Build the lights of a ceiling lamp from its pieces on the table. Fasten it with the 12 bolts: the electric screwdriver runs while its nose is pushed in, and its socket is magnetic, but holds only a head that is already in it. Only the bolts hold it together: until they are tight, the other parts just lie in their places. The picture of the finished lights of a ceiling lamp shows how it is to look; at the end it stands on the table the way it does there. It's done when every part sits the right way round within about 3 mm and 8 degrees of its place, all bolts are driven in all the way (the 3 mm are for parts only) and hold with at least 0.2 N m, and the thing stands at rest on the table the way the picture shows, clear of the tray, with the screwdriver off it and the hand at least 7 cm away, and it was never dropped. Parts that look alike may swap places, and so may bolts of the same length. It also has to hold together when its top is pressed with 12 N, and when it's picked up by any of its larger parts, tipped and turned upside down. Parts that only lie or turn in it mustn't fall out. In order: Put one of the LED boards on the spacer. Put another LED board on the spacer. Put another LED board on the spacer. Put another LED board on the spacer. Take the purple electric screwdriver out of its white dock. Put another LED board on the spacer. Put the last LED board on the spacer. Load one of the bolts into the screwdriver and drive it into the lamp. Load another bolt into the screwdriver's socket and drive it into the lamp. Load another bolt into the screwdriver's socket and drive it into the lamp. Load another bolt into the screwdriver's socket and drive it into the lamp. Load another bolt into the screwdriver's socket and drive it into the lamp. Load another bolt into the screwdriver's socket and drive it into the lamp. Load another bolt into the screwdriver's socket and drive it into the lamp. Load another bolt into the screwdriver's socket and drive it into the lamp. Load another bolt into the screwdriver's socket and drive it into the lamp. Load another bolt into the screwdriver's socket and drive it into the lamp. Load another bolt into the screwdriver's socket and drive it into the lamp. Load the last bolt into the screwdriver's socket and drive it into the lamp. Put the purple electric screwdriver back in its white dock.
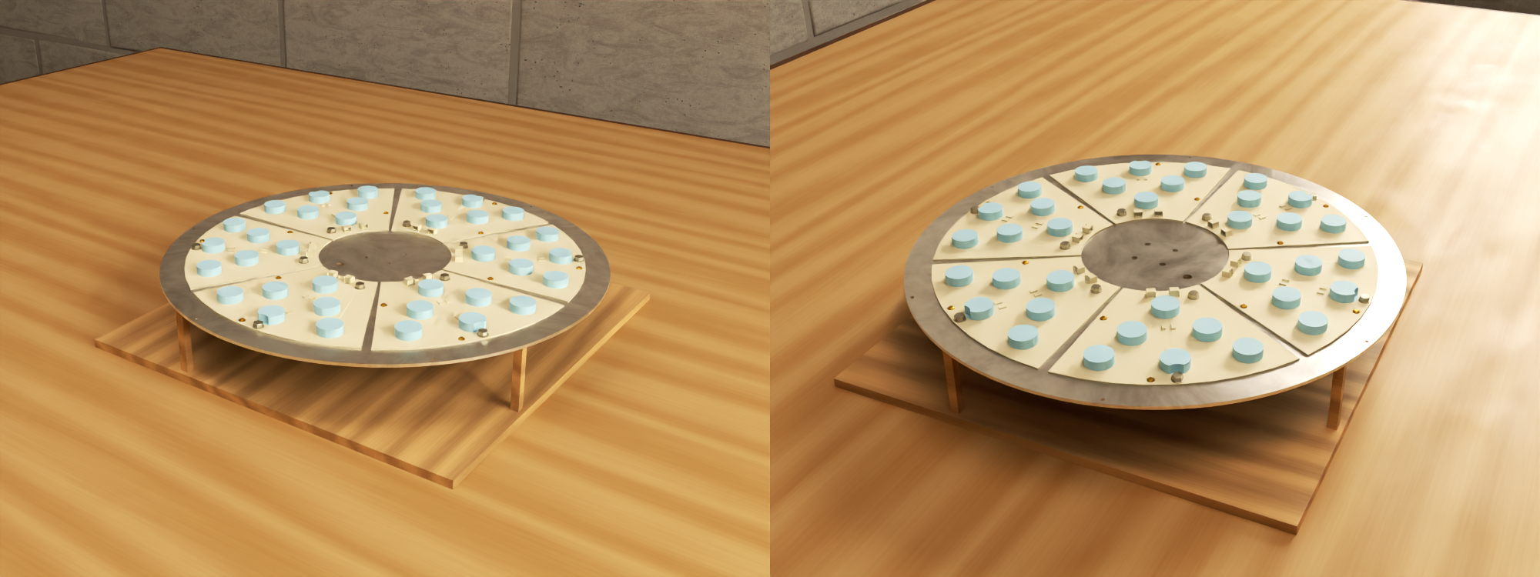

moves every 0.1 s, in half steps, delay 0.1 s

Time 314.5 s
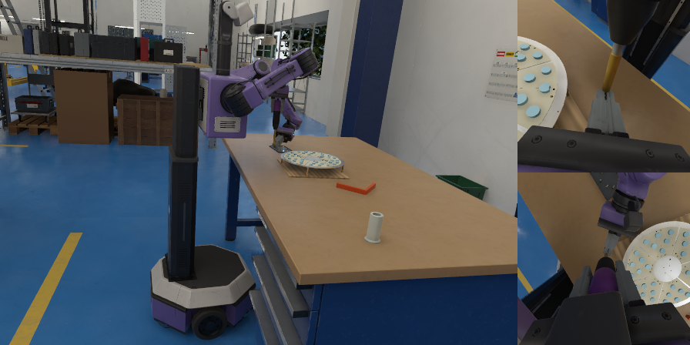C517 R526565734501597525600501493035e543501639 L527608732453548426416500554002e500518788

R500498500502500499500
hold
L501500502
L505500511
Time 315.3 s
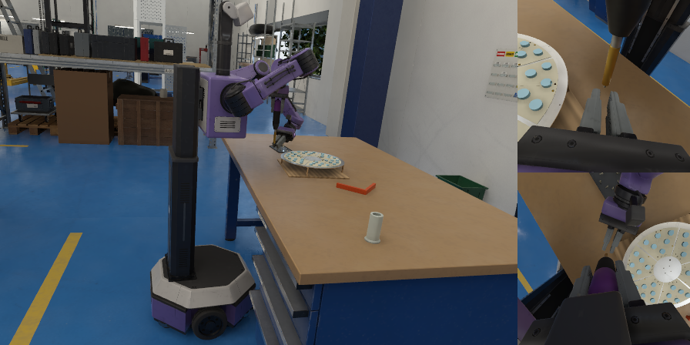C517 R526564734501597525600501493035e543501638 L528609736450550429418501558013e501519787

R567492478 L505510560519578479500
R600502468498500501500e526532462 L499510556520590477500
R623510460 L500510554518596473500
R635516457 L500510554514598470500e519476448
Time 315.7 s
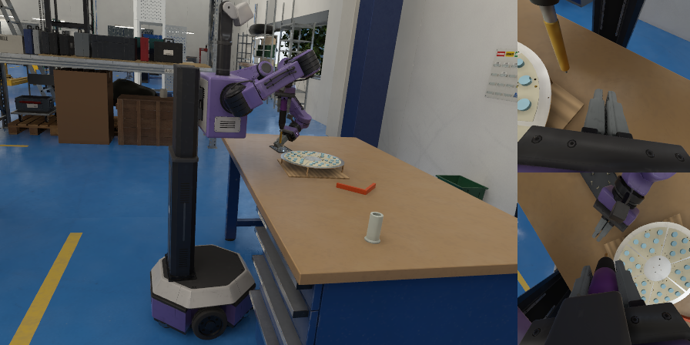C517 R538564730500597525600501493035e546504633 L529611746432562461451501587007e507518778

R639518457497500499500 L505508554511600468500
R634516460 L505508554506600468500
R622518463497500499500e520538477 L507506550504600467500e490462485
R594526469 L509506549499598467500
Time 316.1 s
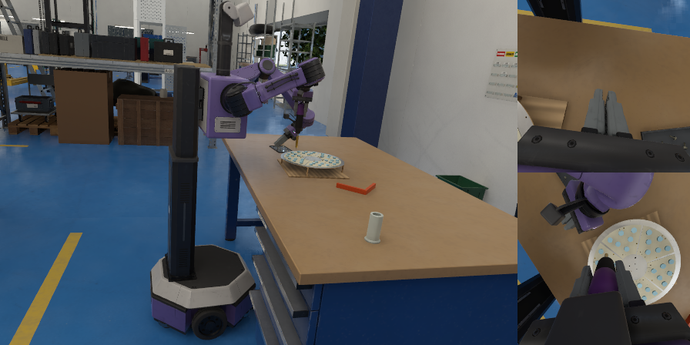C517 R556566725500597524600501494035e549509628 L529612753432573494493502600007e508515773

R563534478 L514506546495598467500
R531532487 L514506546488598468500
R513522494 L515506544485598470500e459470543
R503512496 L514506542481598471500
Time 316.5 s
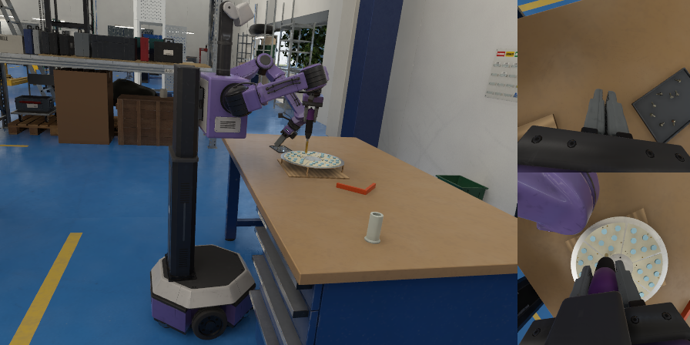C517 R567571722500597524600501494035e551514626 L531614761450584522543501590007e505510774

R499506498 L516506537478598473500
L517506534475596477500e437498579
L515504530474596479500
L515504530471596483500e421524596
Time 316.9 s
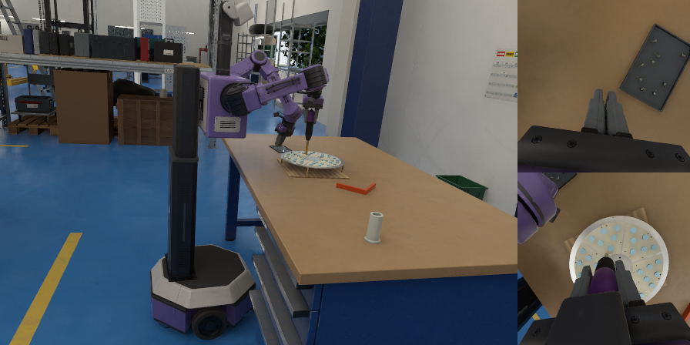C517 R567573722500597524600501493035e552515626 L533615767476592531581502558007e498507783

L512504528469596487500
L512504528469598491500
L509504527469598496500e407556587
L507502528469598500500
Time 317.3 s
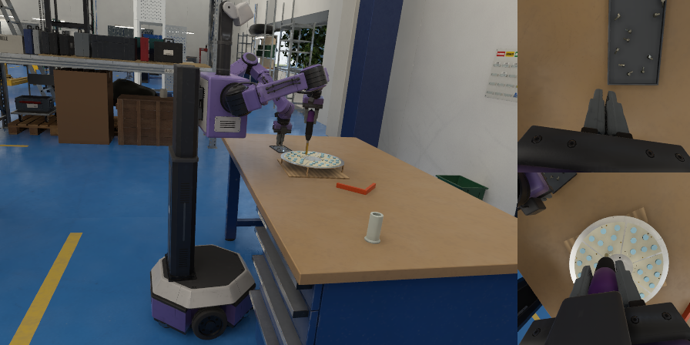C517 R567573722500597524600501494035e552515626 L536616772498598520600501505007e482512800

L505502527469596505500
L503502528469596509500
L501504529471596513500
L499502530470598515500e471548526
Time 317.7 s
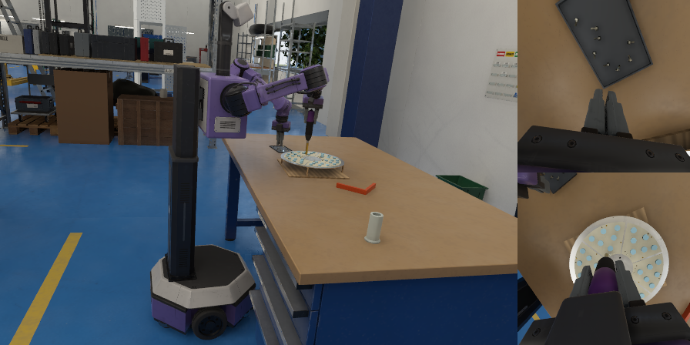C517 R567573722500597524600501493035e551515626 L537616776501600504590501456007e471521809

L497504530473598518500
L497504530475598522500
L496508531479596524500
L495516530482592527500
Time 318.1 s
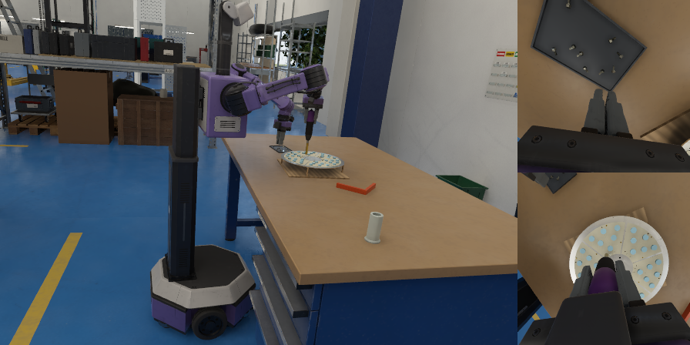C517 R567573722500597523600501493035e552515626 L537617780489599493558500418007e471526810

L496524527488582524500e545524487
L496532520492560520500
L497534513496536511500
L498526505
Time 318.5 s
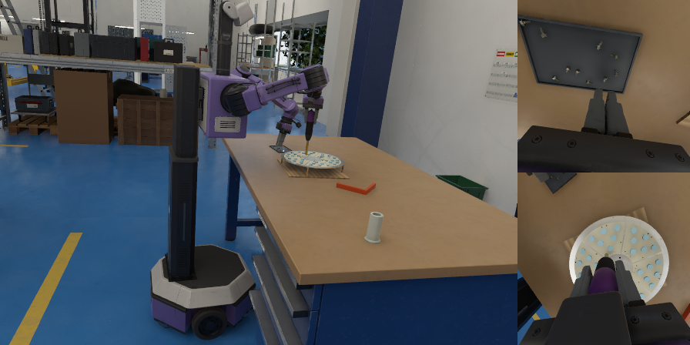C517 R567573722500597524600501493035e551515626 L536621784476597494525500403007e477529808

hold
L498506501500502500500
hold
hold
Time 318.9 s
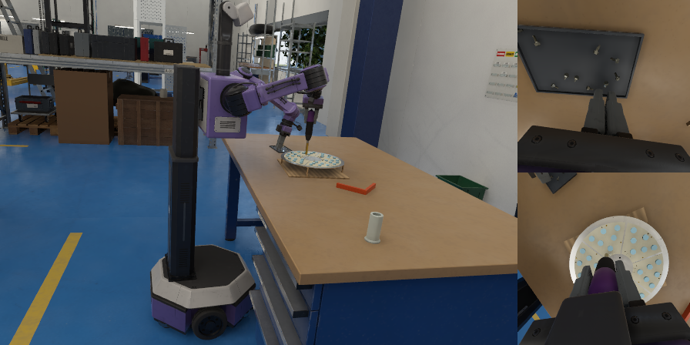C517 R567573722500597524600501494035e551515626 L536623784475597494522500402007e478530808

hold
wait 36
L499502498
L499508498
R497498499 L499512498
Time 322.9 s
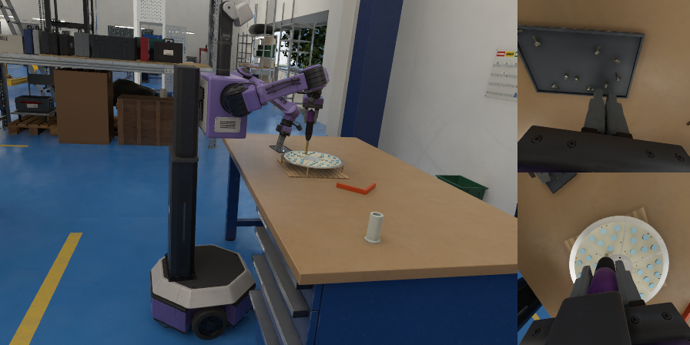C517 R567573722500597524600501493035e551515626 L536623784475597494522500402007e478530808

R499500498 L500516500
L500516500
L497514499
L497512499
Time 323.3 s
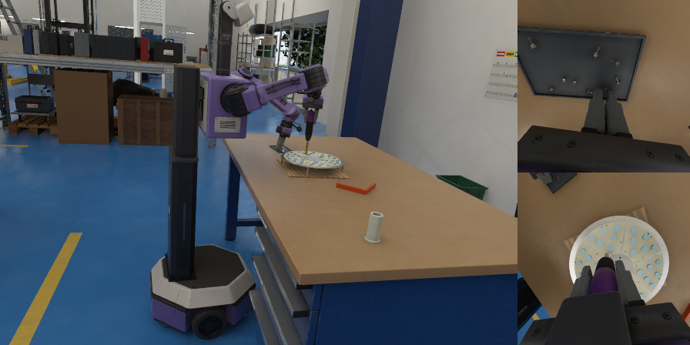C517 R567573722500597524600501493035e551515626 L536625784475597494522500402007e479531808

hold
hold
hold
hold
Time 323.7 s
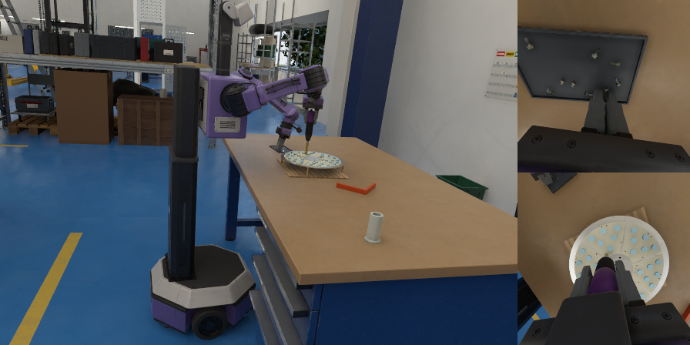C517 R567573721500597524600501493035e552515626 L536626784475597494522500402007e479531808

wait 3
L499502498500500500493
hold
R497500499 L499502498
hold
R498502501
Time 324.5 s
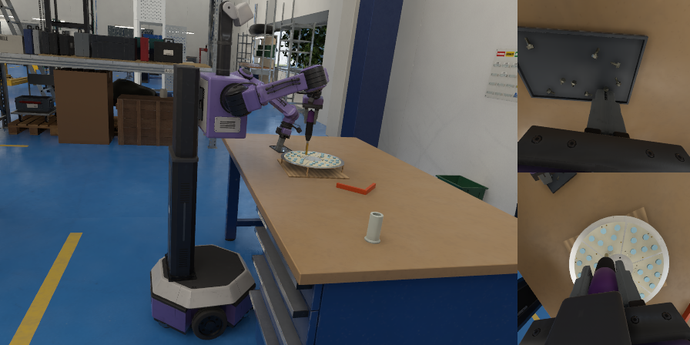C517 R567573722500597524600501494035e552515626 L536626784475597494522500402002e479531808

R500500500
R500500500498500501500
hold
hold
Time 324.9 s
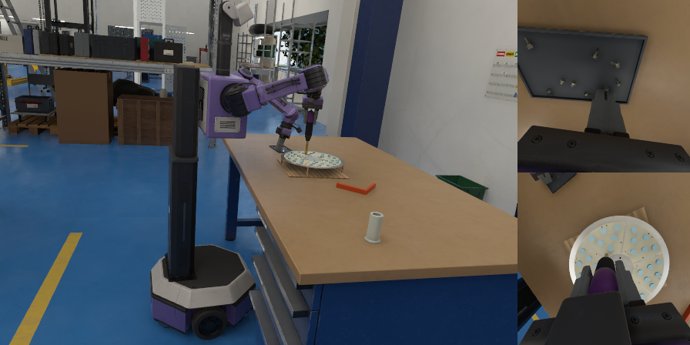C517 R567573722501597524600501494035e552515626 L536626784475597494522500402002e479531808

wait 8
L500500500
R500504500 L500490500
R500508500 L499476498
R499512498 L500448496501494497500
R499514498 L500430491502482495500
L501432484504456487500e455472513
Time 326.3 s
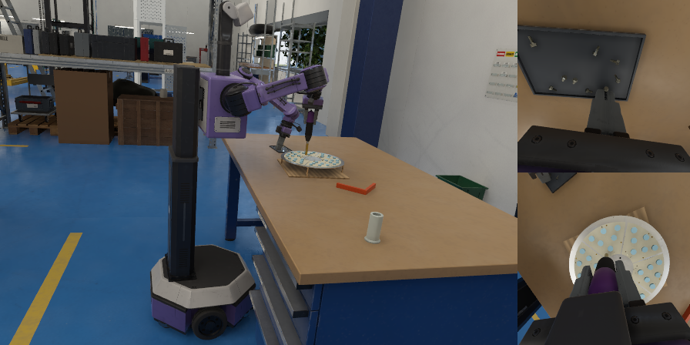C517 R567574722500597523600501493035e552515626 L536624784475597494522500403002e478530808

R502512499 L501448475509432482500
L502470468511414477500
R500510500 L501484466515406477500
L501492466520404477500e472480503
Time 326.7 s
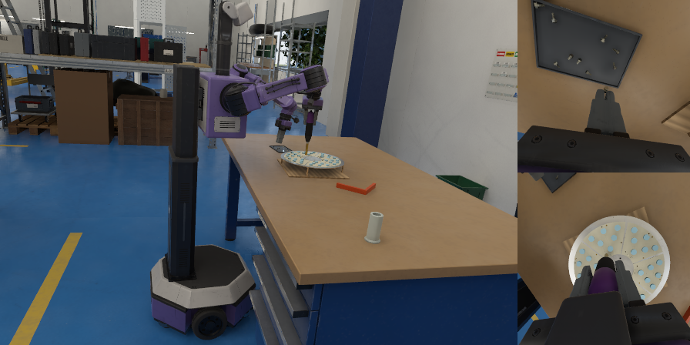C517 R567574722501597524600501493035e552515626 L536615781485599493548501413002e472526810

L501494466523404479500
L501496466524404481500
L500496469526402485500
L496498470528402488500e546448466
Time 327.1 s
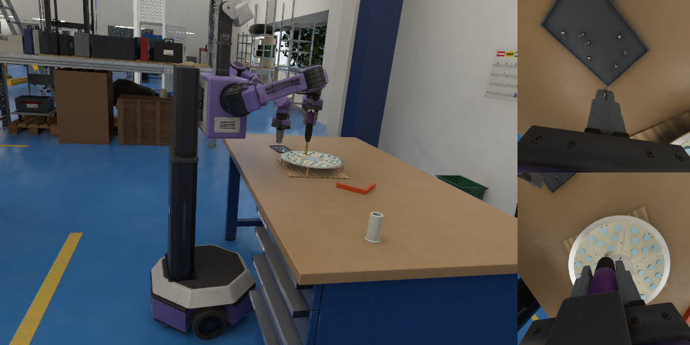C517 R566574722501597524600501494035e552516626 L536614776500600501588501452002e470520809

R501510497 L494498474530402492500
L491498473532402497500
R499510498 L488500472531402500500e585440424
L485498470531400504500
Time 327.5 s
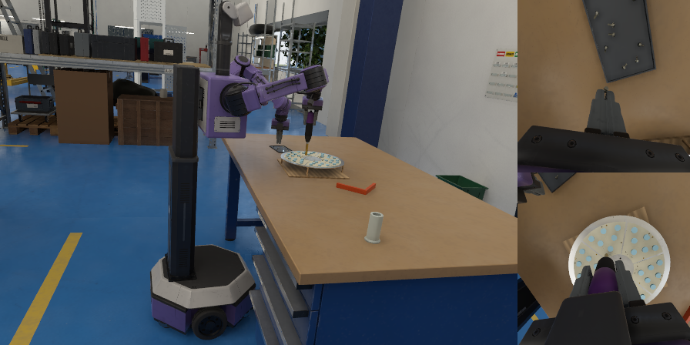C517 R566575722501597524600501493035e552515626 L535613772500599514600501494002e477514804

L484498468531400509500e586456408
L483496466530400512500
L482496464529402517500
L483496462526402521500e568490417
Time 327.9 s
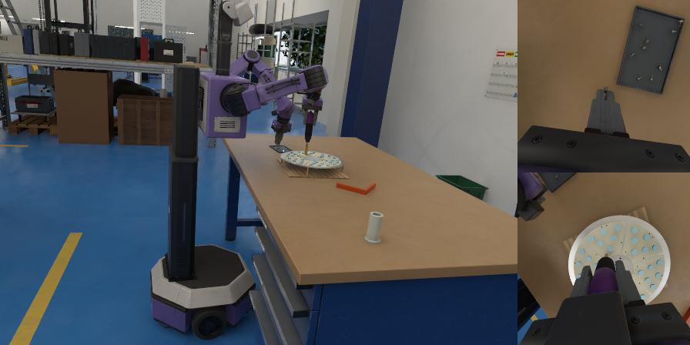C517 R566575722501597524600501494035e552515626 L532613767486595527590501544002e490506791

R500510500 L482496460522402522500
L483494457520402526500
L482494455516402528500e544518453
L483494453513402529500
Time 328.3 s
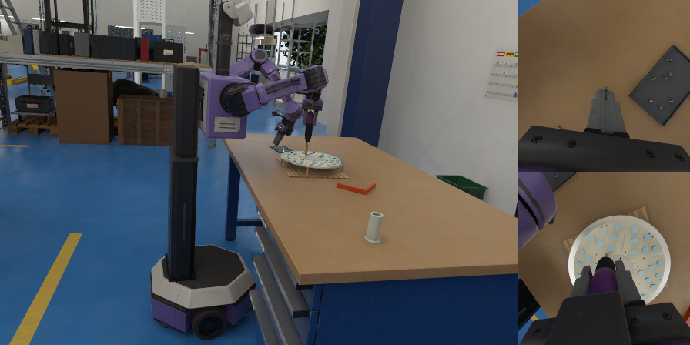C517 R566575722501597524600501494035e552515626 L529612761462589525556501583002e499505778

L482496451508402530500
L486496449505402531500
L486496449500402531500e513532512
L488494445496402531500
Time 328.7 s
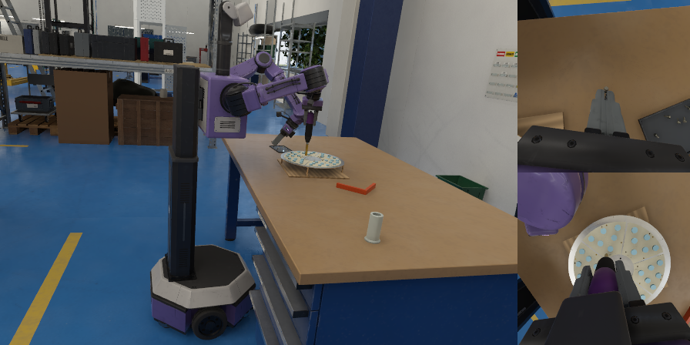C517 R566575722501597524600501494035e552516626 L526611753439579501502500600002e505509774

L492494444491402531500
L495492445486402530500
L497492445483402529500
L500492446479402526500
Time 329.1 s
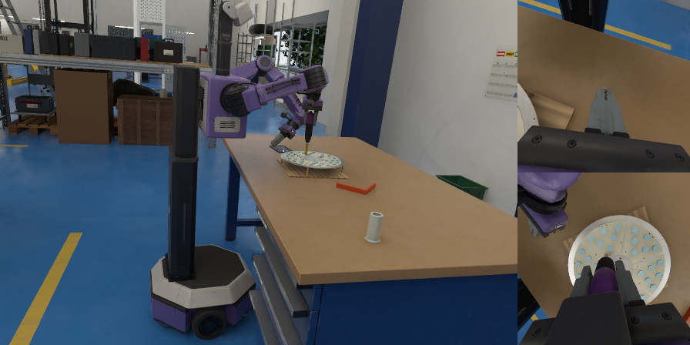C517 R566575722501597523600501494035e552515626 L525610745435570470459501591002e505512778

L503492447479404524500e449520577
L506494454479412520500
L507494461480422514500
L507494470482436509500
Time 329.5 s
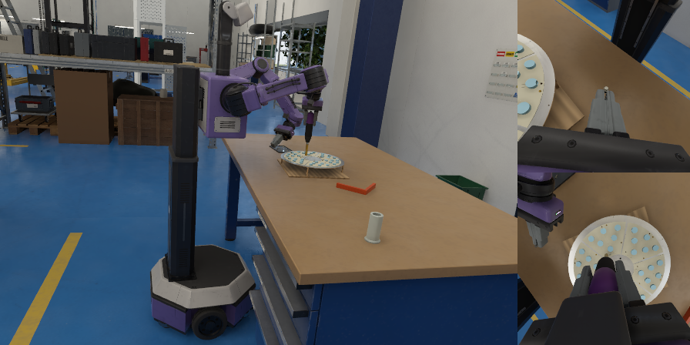C517 R566575722501597523600501494035e552516626 L525609737451557434420500560002e499515788

R501508497 L505494475485450505500
L504496485490466503500
L503498492495482503500
L503500496
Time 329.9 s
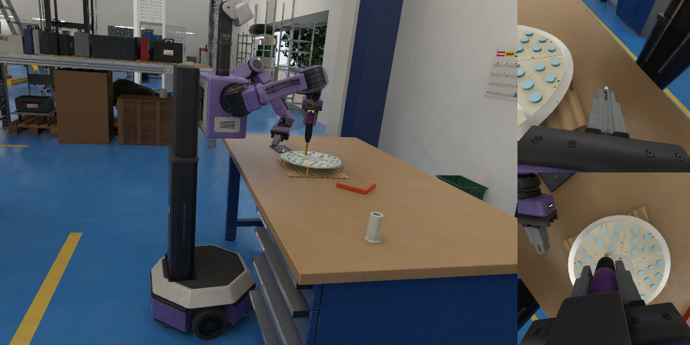C517 R566575722501597524600501494035e552516626 L526608732471549418406501534002e492517795

hold
hold
hold
hold
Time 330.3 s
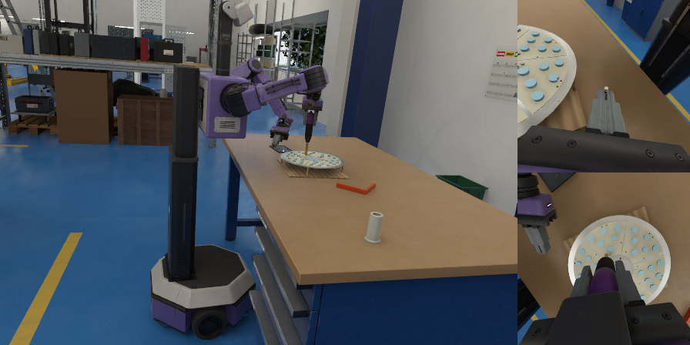C517 R567575722501597524600501494035e552516626 L527608732473548417405500531002e491517796

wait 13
R500498500
R501462502e496488502
R499422503
R487400506
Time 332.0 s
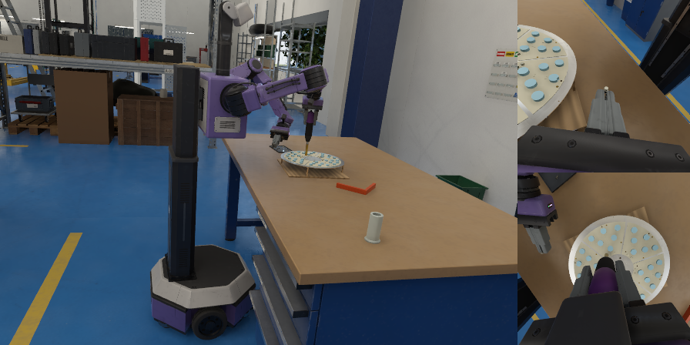C517 R567572722500597523600502494035e551515626 L527608732473548417405500531002e491517796

R467396510
R430426522e479458515
R396458534
R369482541
